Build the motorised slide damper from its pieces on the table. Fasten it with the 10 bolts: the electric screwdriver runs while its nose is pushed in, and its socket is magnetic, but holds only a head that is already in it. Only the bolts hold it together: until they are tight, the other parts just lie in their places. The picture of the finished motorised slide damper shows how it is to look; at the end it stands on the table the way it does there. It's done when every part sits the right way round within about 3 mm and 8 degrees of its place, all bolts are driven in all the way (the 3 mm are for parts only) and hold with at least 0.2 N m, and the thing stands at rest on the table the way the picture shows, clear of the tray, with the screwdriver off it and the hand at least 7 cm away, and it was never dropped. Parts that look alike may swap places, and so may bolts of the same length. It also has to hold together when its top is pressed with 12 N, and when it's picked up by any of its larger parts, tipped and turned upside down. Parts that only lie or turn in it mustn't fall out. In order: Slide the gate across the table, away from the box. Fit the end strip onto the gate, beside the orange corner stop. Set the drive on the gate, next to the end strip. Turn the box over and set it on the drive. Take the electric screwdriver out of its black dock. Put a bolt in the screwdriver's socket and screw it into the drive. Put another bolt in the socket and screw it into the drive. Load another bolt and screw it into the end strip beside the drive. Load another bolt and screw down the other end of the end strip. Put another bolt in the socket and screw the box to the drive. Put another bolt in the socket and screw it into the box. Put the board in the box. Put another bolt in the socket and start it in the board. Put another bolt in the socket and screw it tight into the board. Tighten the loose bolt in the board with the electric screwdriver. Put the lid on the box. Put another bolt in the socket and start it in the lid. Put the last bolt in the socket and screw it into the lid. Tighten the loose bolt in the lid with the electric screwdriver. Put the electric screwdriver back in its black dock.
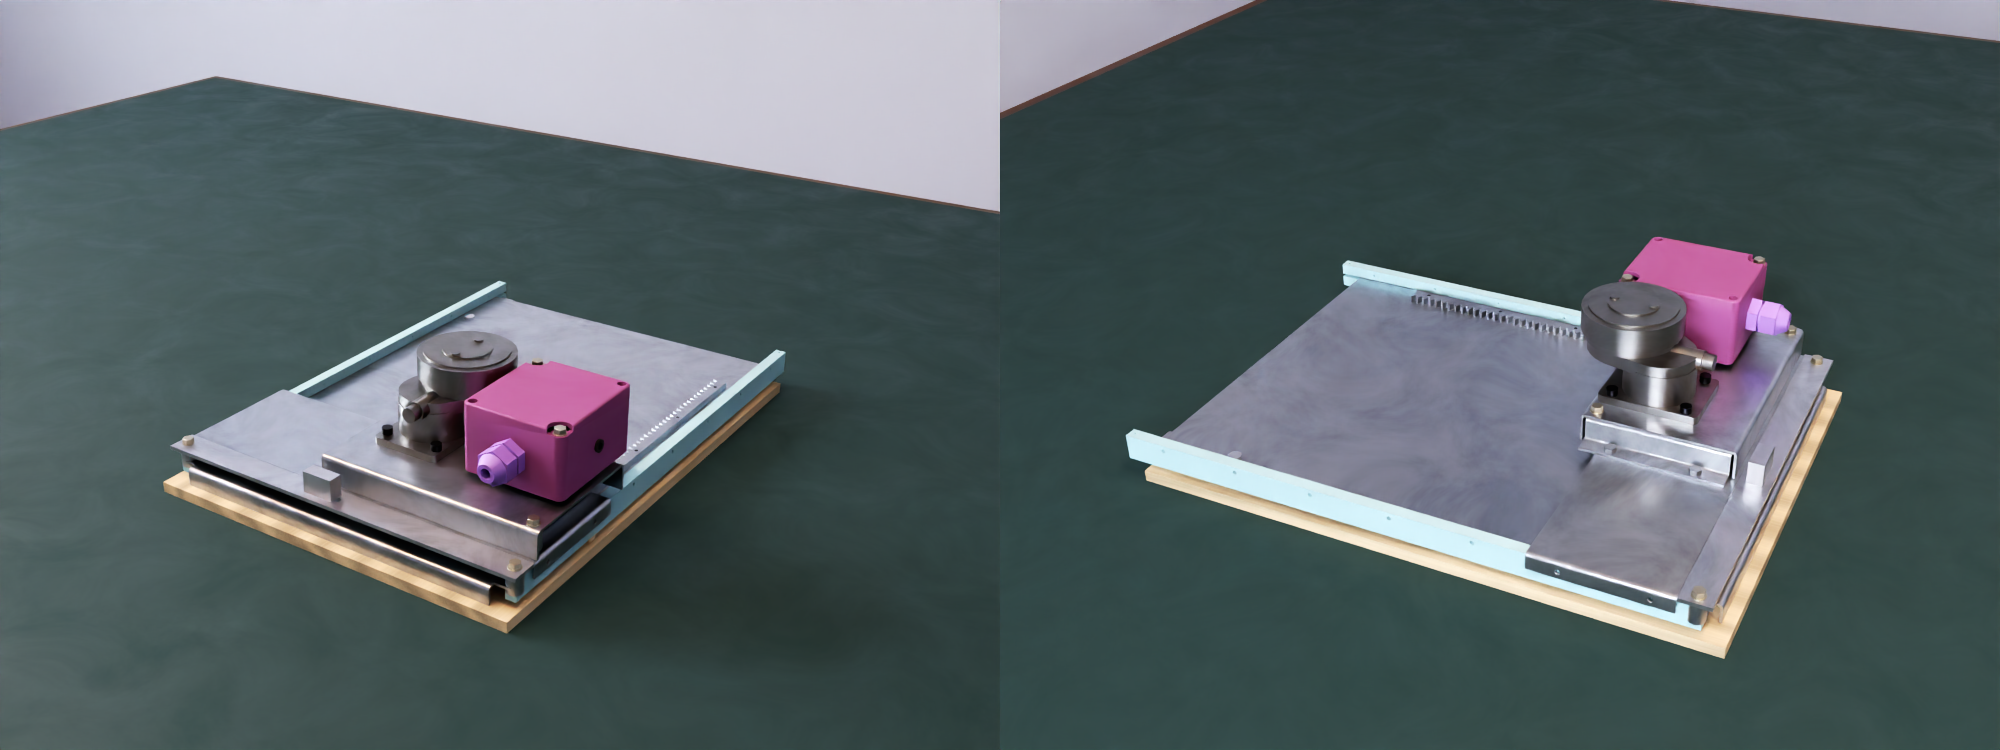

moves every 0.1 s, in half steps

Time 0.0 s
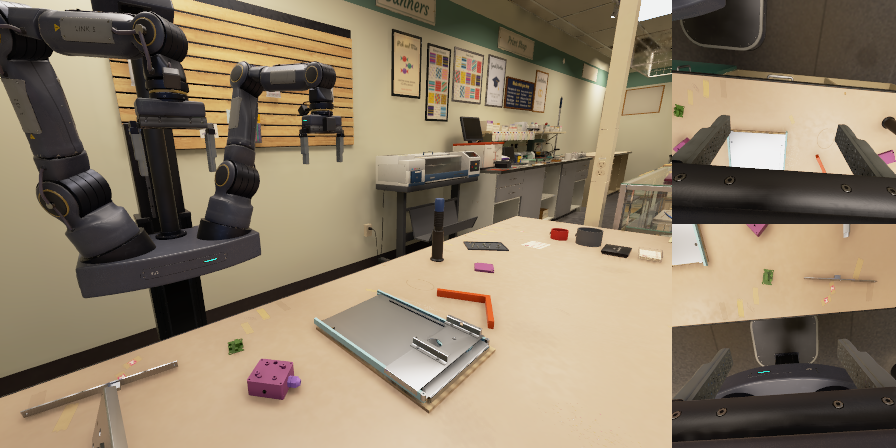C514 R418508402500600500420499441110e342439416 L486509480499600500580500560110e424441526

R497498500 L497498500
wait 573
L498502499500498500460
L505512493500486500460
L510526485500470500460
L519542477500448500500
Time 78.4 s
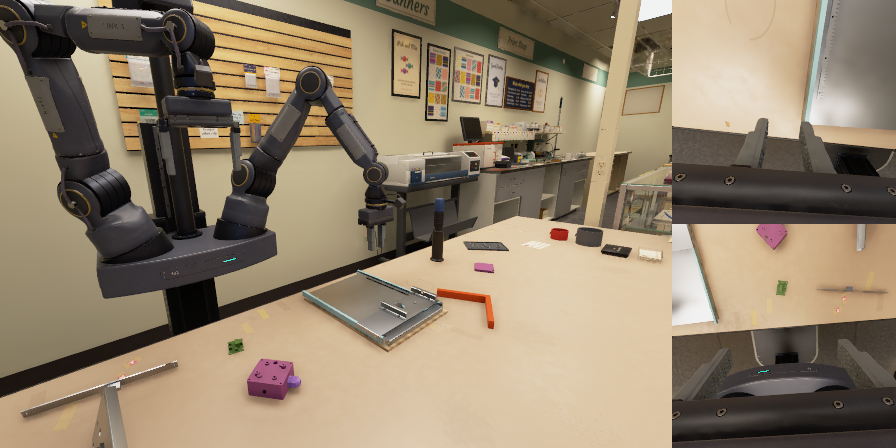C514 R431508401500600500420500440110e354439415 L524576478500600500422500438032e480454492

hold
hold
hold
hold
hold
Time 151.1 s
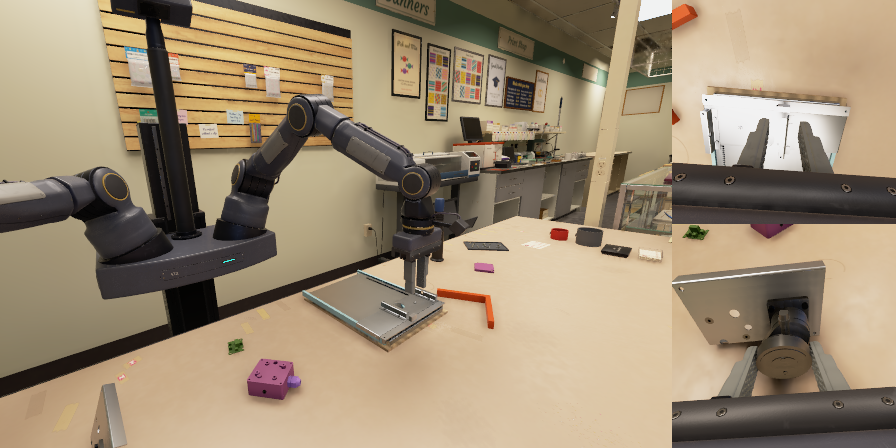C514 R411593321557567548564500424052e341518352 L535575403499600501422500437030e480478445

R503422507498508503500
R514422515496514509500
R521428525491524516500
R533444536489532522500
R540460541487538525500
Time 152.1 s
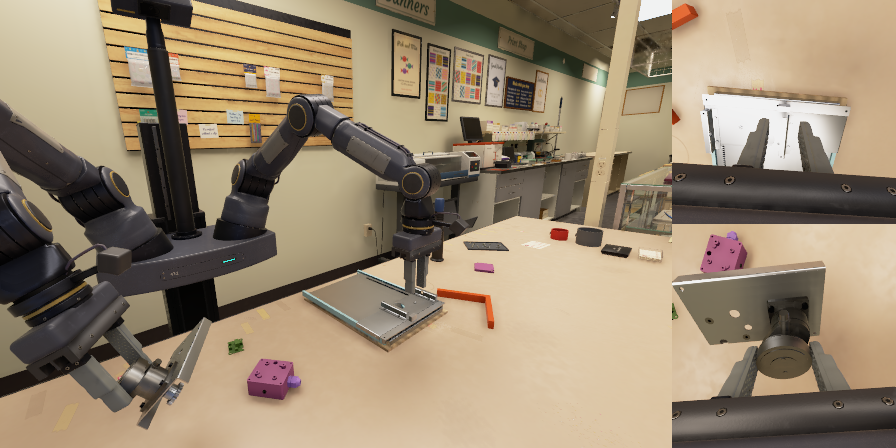C514 R427571337537593506512502401052e354469369 L535575403499600501422500437030e480478445

R544494556499550536500
R543496557503550537500
R546496560506550539500
R547498558510548537500
R549500562513550537500 L499498502
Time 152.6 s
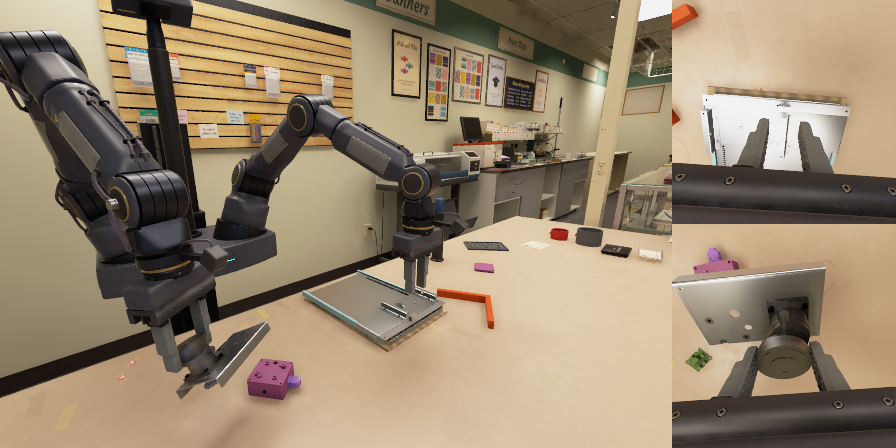C514 R439571351504600500466502406052e383464384 L535575403499600501422500437030e480478445

R546498563517550534500
R545496564521548532500
R542494562522546528500
R537494558520542524500
R532492548516534519500
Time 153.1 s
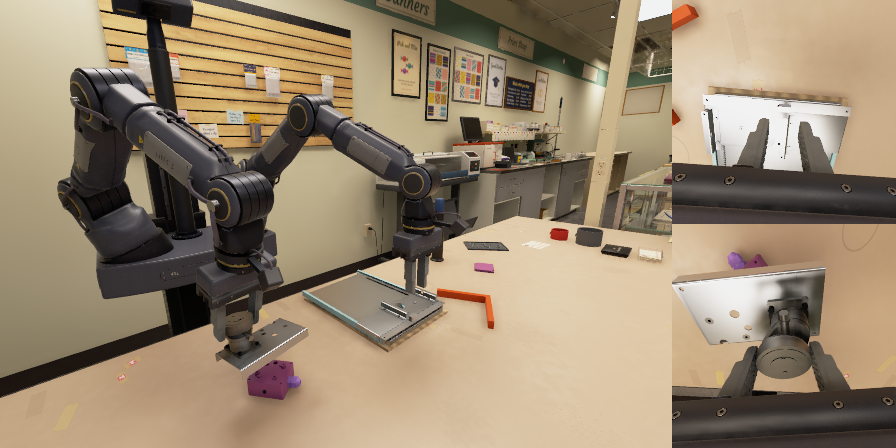C514 R450571367480596521430501429052e402477389 L535575403499600501422500437030e480478445

R524494535512524514500
R514496518507514507500
R506496509503506502500
R499496502
hold
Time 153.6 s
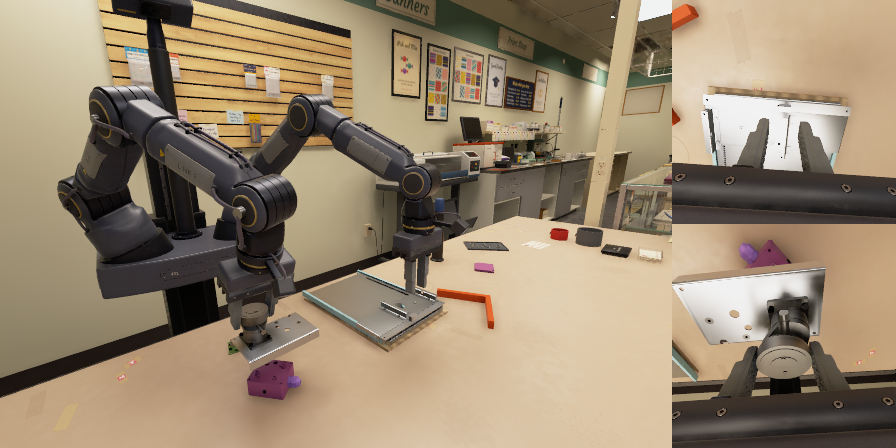C514 R454570372476593529422500438052e406482389 L535575403499600501422500437030e480478445

hold
hold
B500503500
B500511500
B500523500
B500534500
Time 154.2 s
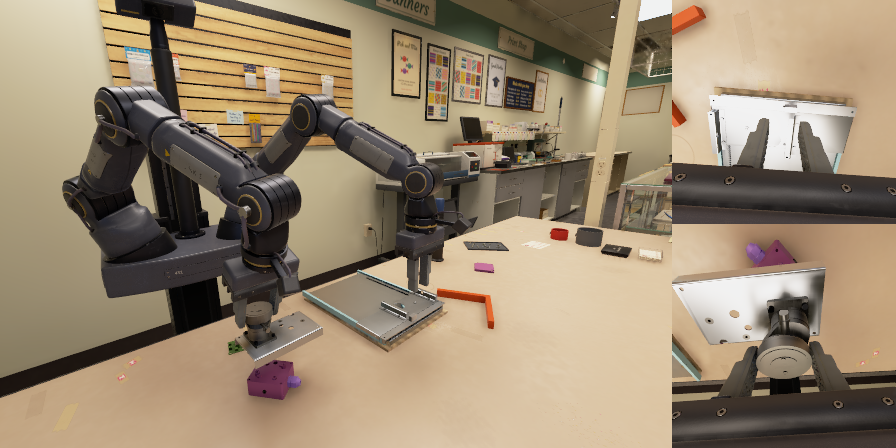C514 R457570374476593530422500438052e410482392 L538574405500600501422500437030e483478447

B500543500
B500551500
B500558500
B500565500
B501568500
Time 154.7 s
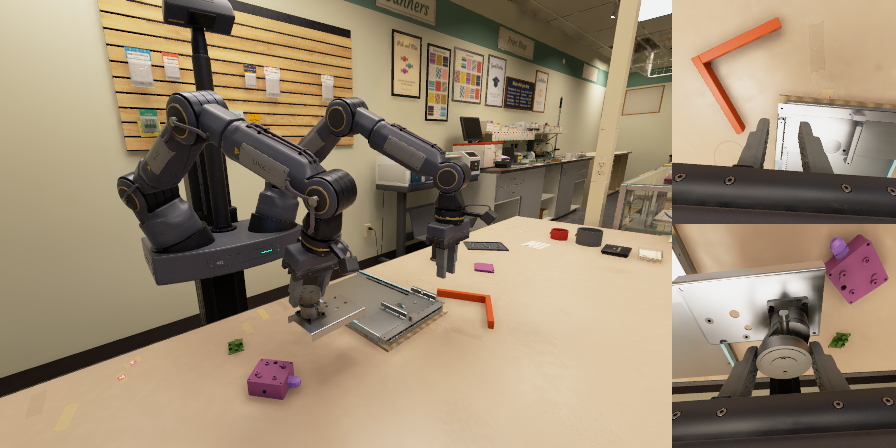C514 R480570391476593529422500438052e432482409 L561575422499600501422500437030e506478464

B501569500
B500570500
B500568500
B500565500
B500560500
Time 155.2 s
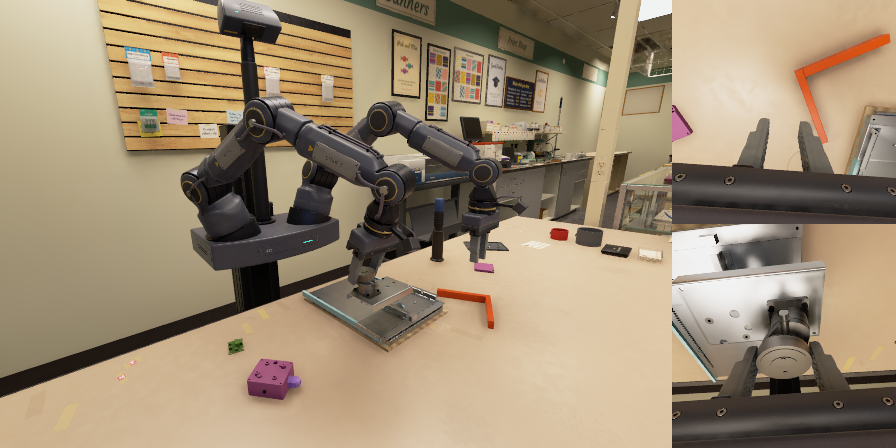C514 R509570412476593529422500438052e461482430 L590575444499600501422500437030e534478485

B500553500
B500546500
B500537500
B500526500
B501516500
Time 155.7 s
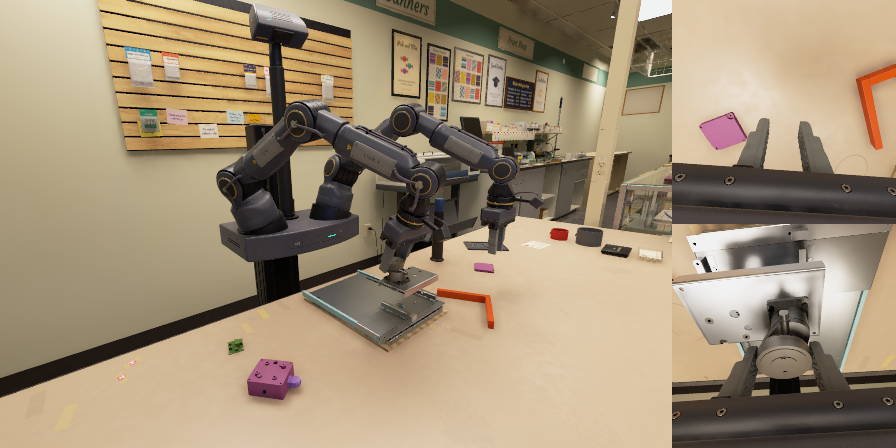C514 R527570426476593529422499438052e478482443 L608575457499600501422500437030e552478498

hold
hold
hold
hold
hold
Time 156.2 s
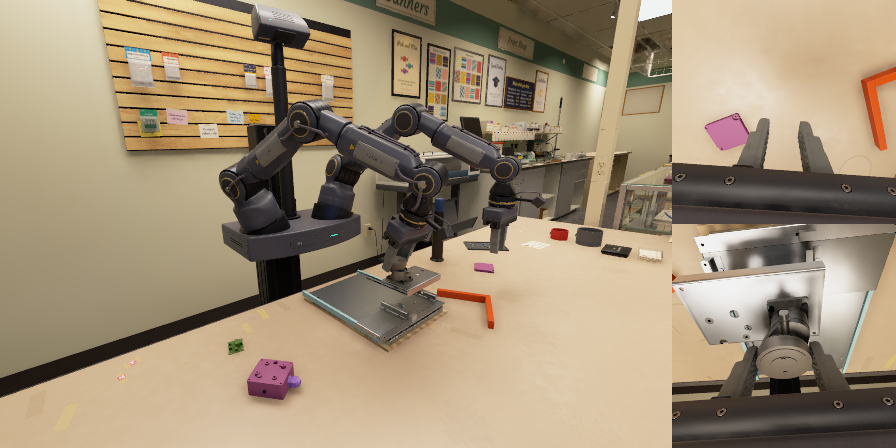C514 R528570426476593529422500438052e480482444 L609575458499600501422500437030e553478499

hold
hold
hold
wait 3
R496502499
R492520497
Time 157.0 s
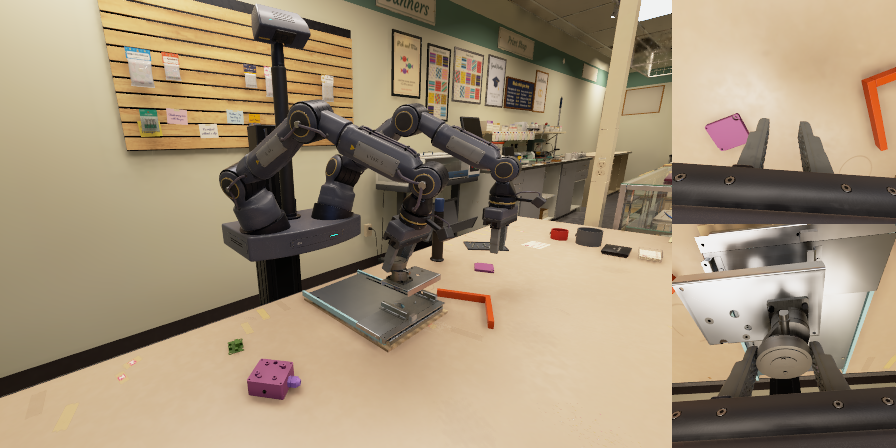C514 R528571426476593529422500438052e480482444 L609575458499600501422500437030e553478499

R491534496
R494538498
R497528500
R498514503
hold
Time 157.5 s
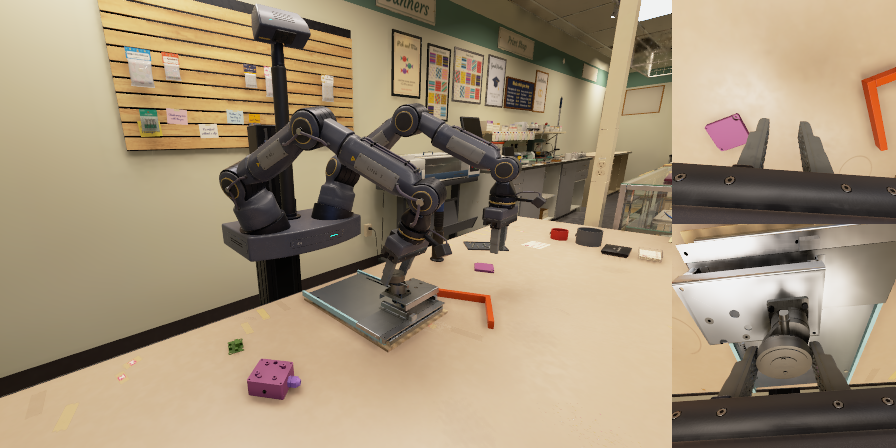C514 R527579426476593529422500438052e481486442 L609575458499600501422500437030e553478499

hold
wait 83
R497498500
R497502500
R498506499
R500508497
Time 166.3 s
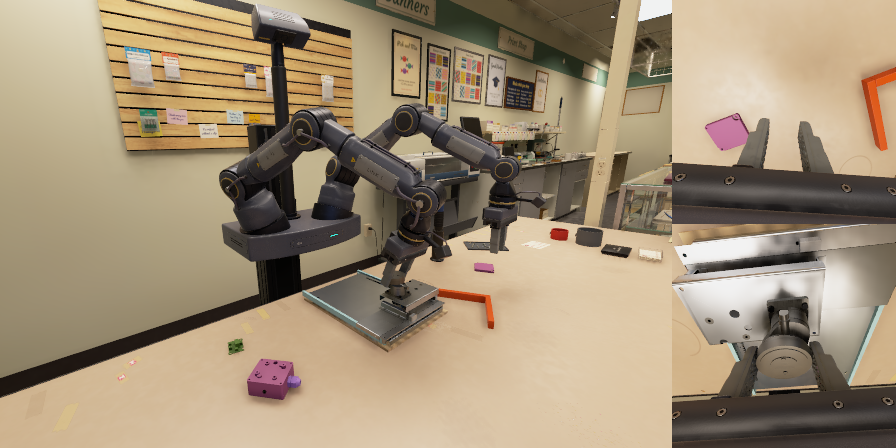C514 R527580426476593529422500438052e481486442 L609575458499600501422500437030e553478499

R500508497
R498508499
R497508500
R497496500
hold
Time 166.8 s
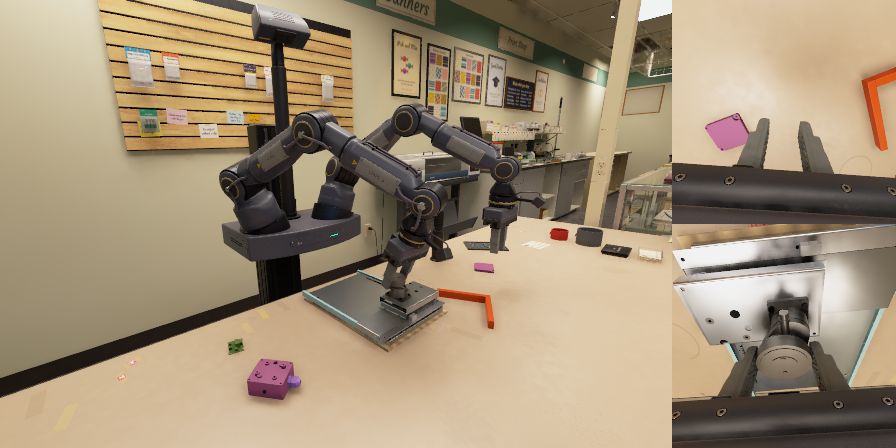C514 R527581425476593529422499438052e482488442 L609575458499600501422500437030e553478499

hold
hold
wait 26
R499496502
R499496504498502499500
R499494504497502498500
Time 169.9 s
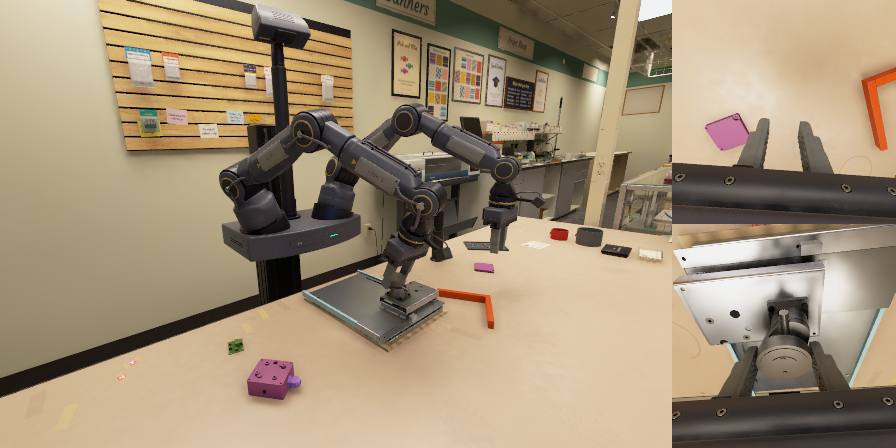C514 R527581426476593529422500438052e481487442 L609575458499600501422500437030e553478499

hold
R499498502
R498500503
hold
hold
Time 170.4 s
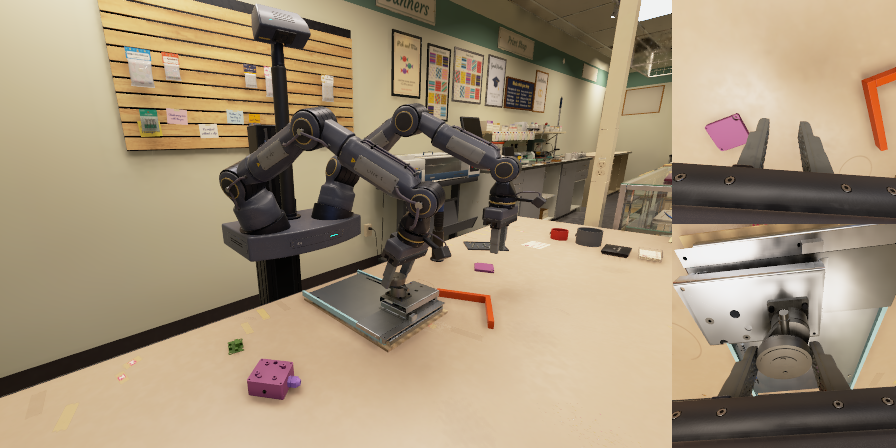C514 R527581426477593528421499439052e481486442 L609575458499600501422500437030e553478499

R499496502
hold
R499498502
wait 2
R498498499
hold
R497500500
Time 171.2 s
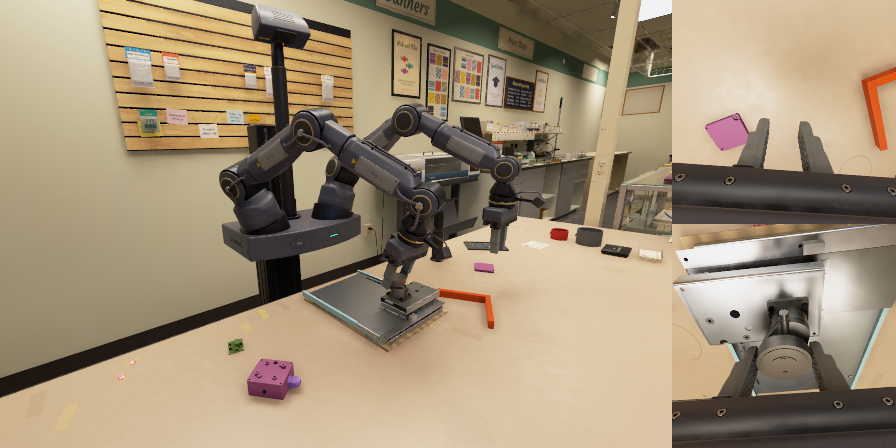C514 R528581426477593528421499438052e481487442 L609575458499600501422500437030e553478499

R497500500
R497500500
R497500500
hold
R499500502
hold
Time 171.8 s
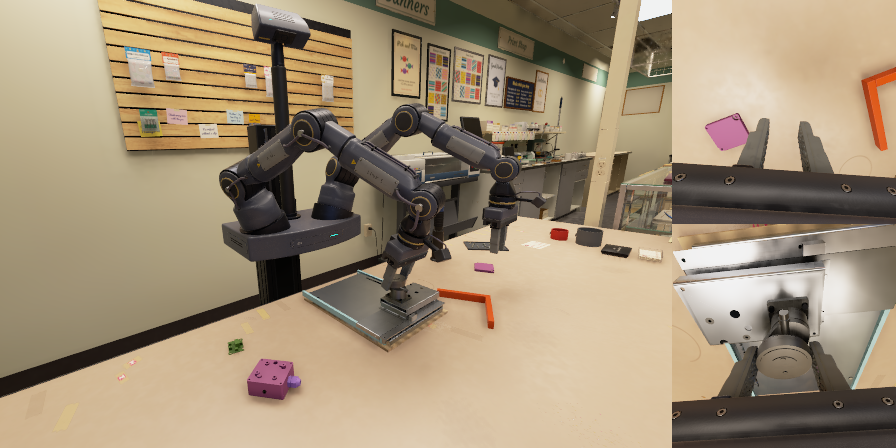C514 R527582426477593528421499438052e482487442 L609575458499600501422500437030e553478499

hold
R499502502
R499504502
hold
R499496502
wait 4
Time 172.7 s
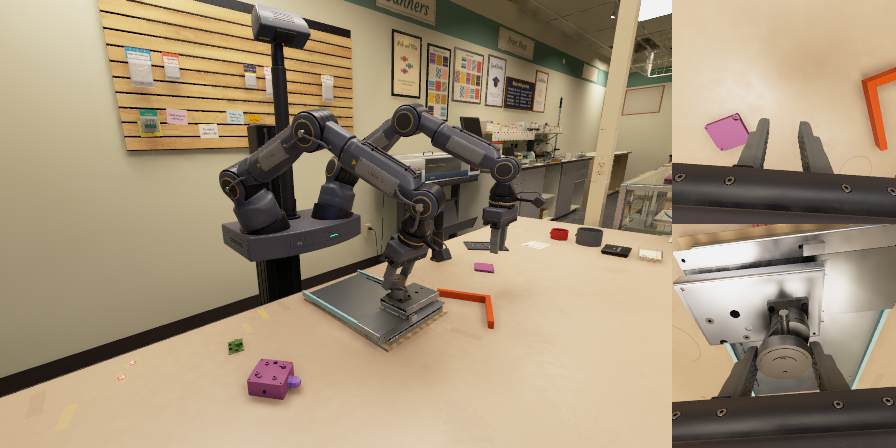C514 R527582426477593528421499438052e482487442 L609575458499600501422500437030e553478499

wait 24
R500494500
R500494500501498498500
R498496499
hold
R496498499
hold
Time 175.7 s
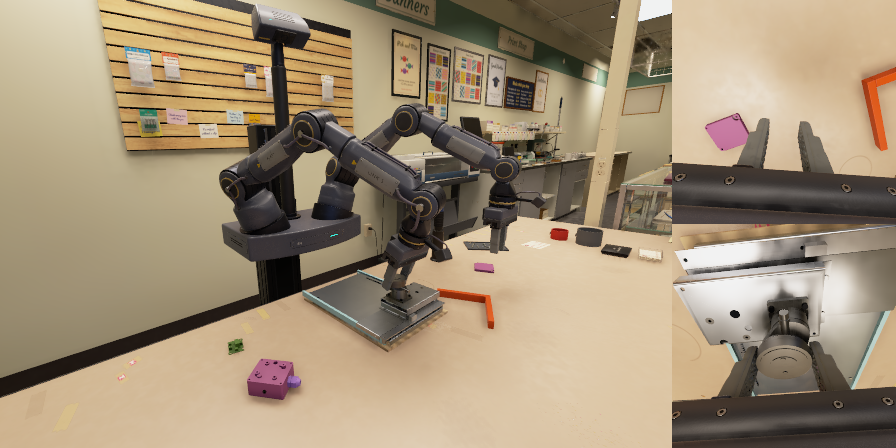C514 R528582426477593528422500438052e482487442 L609575458499600501422500437030e553478499

hold
R497498500
hold
R499500502
R498502503
hold
R498504503
hold
R497496500500500500500
hold
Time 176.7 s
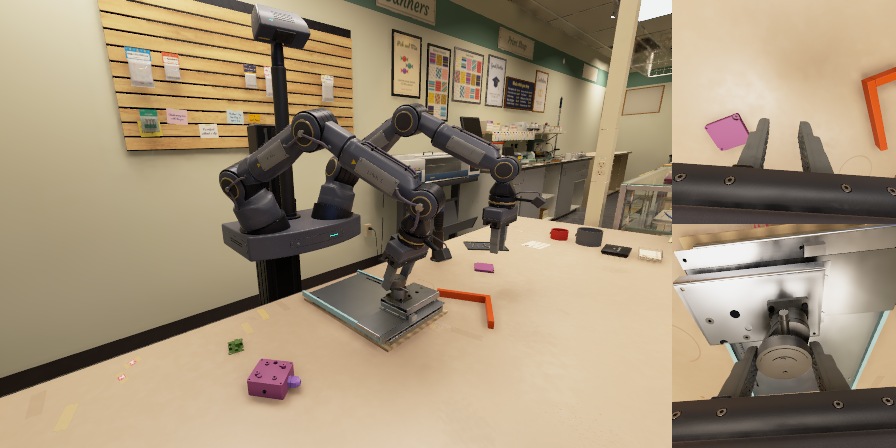C514 R527582426477593528422500438052e482487442 L609575458499600501422500437030e553479499

hold
hold
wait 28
R497494500
hold
hold
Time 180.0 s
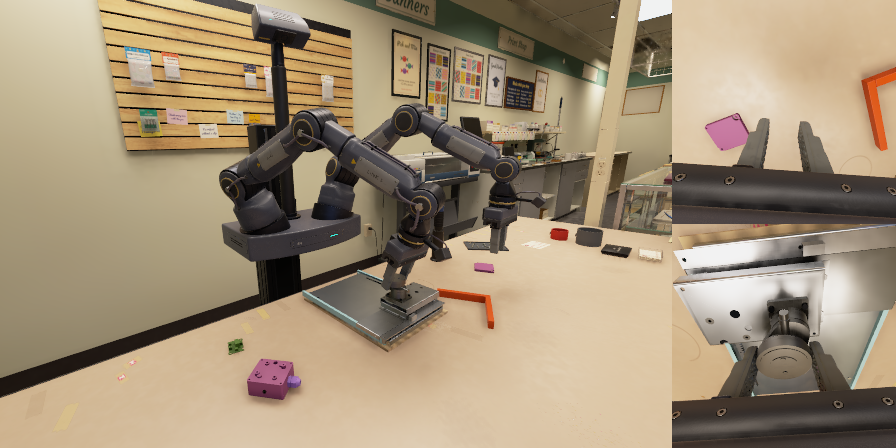C514 R527582426477593528422500438052e481487442 L609575458499600501422500437030e553478499

R497498500
hold
hold
R497498500
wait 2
R499496502
R498498503
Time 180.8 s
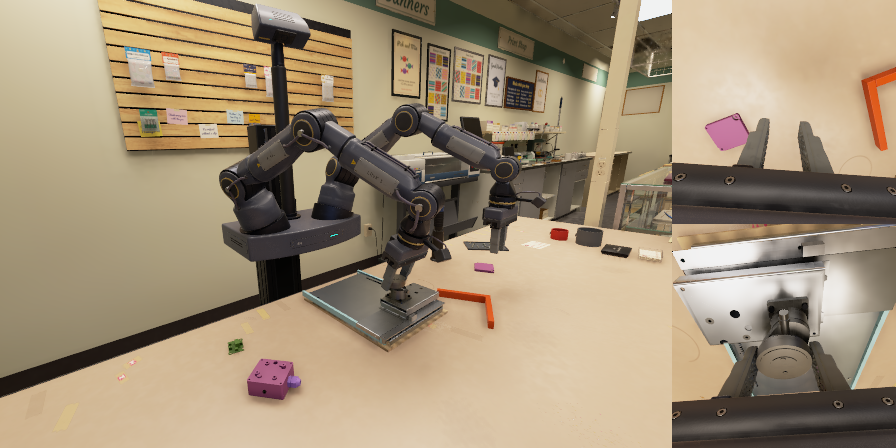C514 R527582426477593528422499438052e481487442 L609575458499600501422500437030e553478499

R498500503
R498502503
hold
R499502502
R498502503
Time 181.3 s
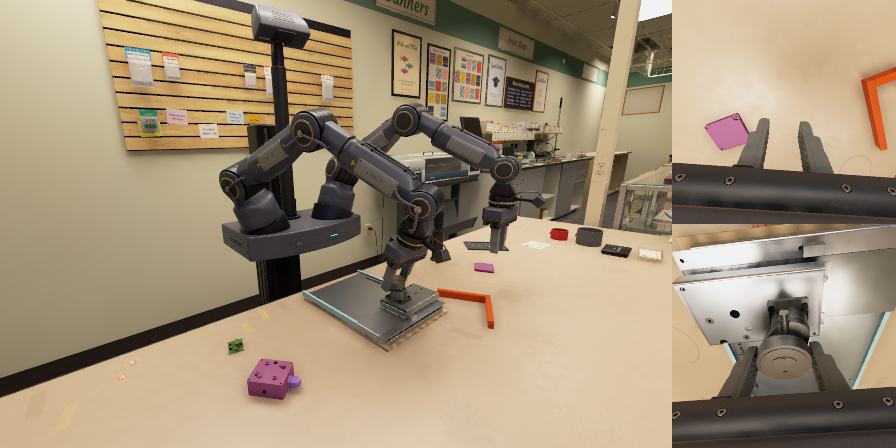C514 R527583426478593528422500438052e481487442 L609575458499600501422500437030e553478499

R498504503
R498504503
R499504502
R499496502500500500500
hold
hold
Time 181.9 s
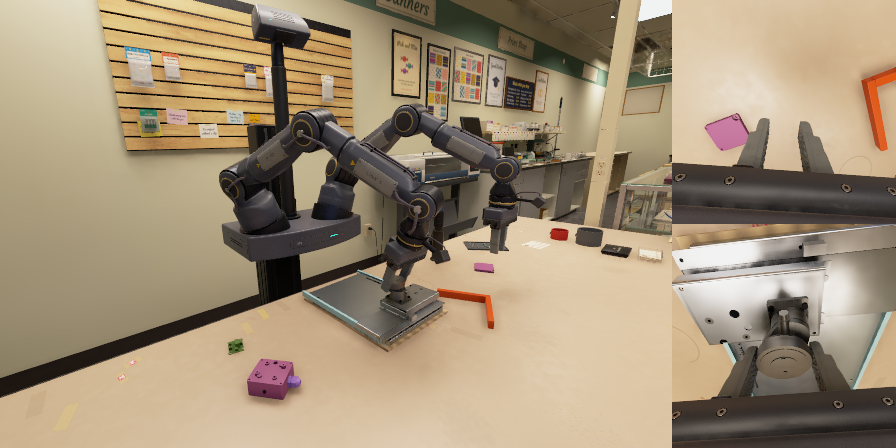C514 R527583426478593528422500438052e481487442 L609575458499600501422500437030e553479499

hold
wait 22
R499496502500500500500
R500494500502498501500
hold
R499494502502500501500
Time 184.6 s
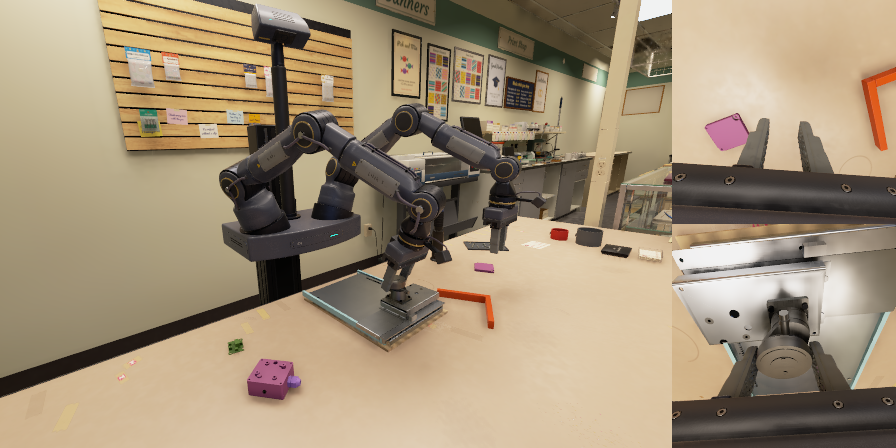C514 R527583426477593529422500437052e482488442 L609575458499600501422500437030e553478499

hold
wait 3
R497498500
R500500500
hold
hold
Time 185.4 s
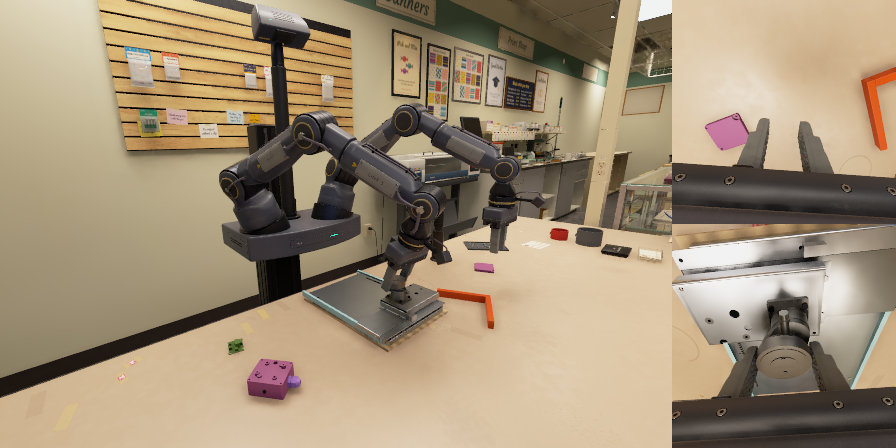C514 R527583426476593529422500437052e482488442 L609575458499600501422500437030e553478499

R500500500
hold
R499502502
hold
R499502502
R499504502
hold
R499496502500500500500
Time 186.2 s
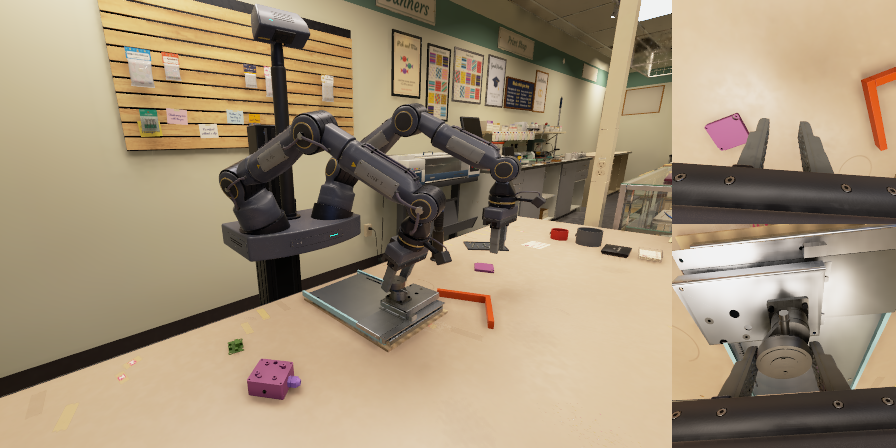C514 R527583426477593529422501437052e482488442 L609575458499600501422500437030e553478499

hold
hold
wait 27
R499496502500500500500
R500494500
hold
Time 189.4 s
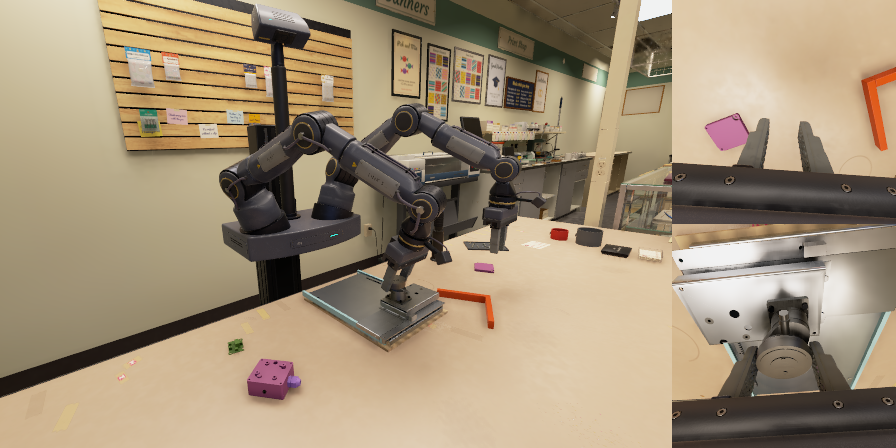C514 R527583426476593529422500438052e482489442 L609575458499600501422500437030e553478499

R499496502498500499500
hold
R497498500
hold
hold
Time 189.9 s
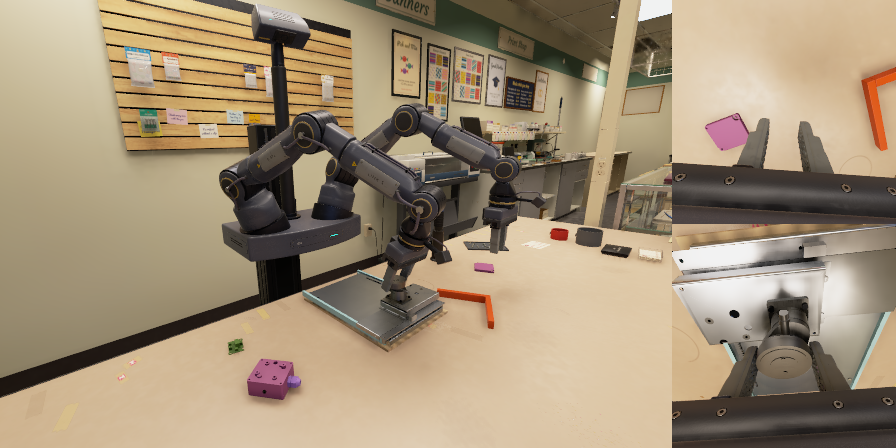C514 R527583426477593529422500438052e482488442 L609575458499600501422500437030e553478499

R497498500
hold
R499500502
hold
hold
R499502502
hold
R499504502
hold
R499496502500500500500
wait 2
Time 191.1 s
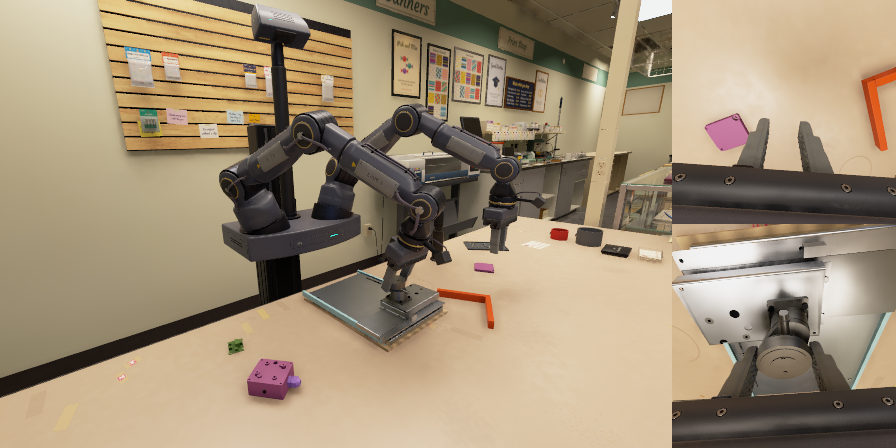C514 R527583426477593529422500438052e482488442 L609575458499600501422500437030e553479499

hold
hold
R499498502500500500500
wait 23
R499496502
R498496503499500502500
R498494503
R496496502
